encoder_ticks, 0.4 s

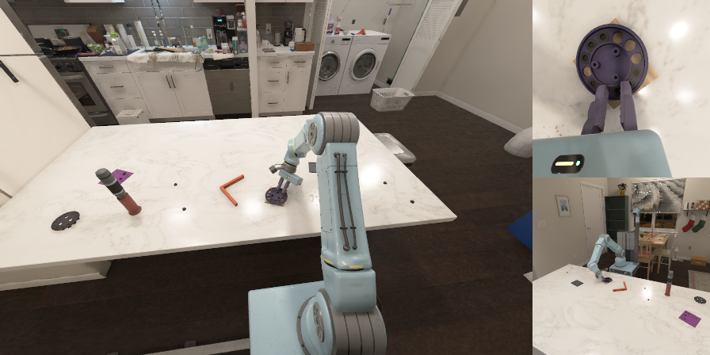R joints 6 47 4 91 0 79 11, 562 48 790, -34 41 -85, 76 65 0, 19. Torso joints 406. Base. Camera 21 175 1397, 71 -8 -70, -12 -99 0
2111,2583,2093,3081,2044,2945,2177,19,406,0,0,2048

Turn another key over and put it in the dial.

2108,2577,2093,3072,2037,2962,2179,20,406,0,0,2048
